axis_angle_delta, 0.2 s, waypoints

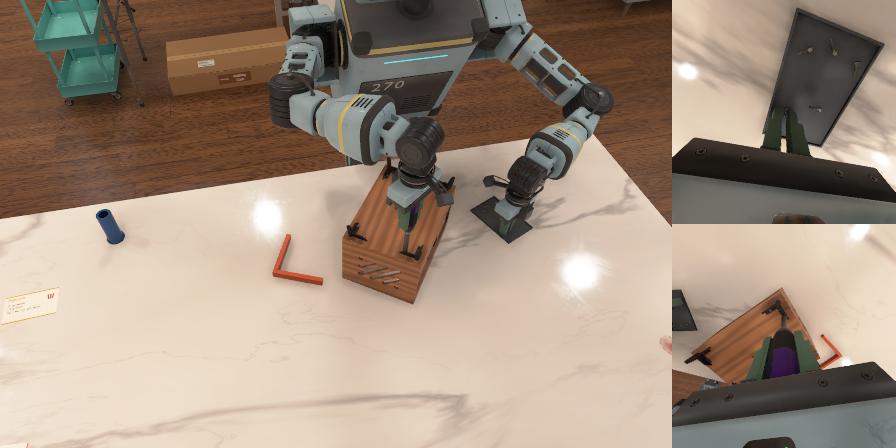R 608 -145 280, 1 1 -100, 56 -83 0, 29. L 483 198 17, -1 0 -100, -45 89 1, 8. Base. Camera 1256 -431 1082, -63 13 -76, 20 98 -1

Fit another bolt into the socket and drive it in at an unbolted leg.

right position: 0.0 0.0 -0.5; rotation: 0.28 0.93 -0.22 0.4; gripper: 0.0
left position: 0.0 0.0 -0.2; gripper: 0.9
base: 0.0 0.0 0.0
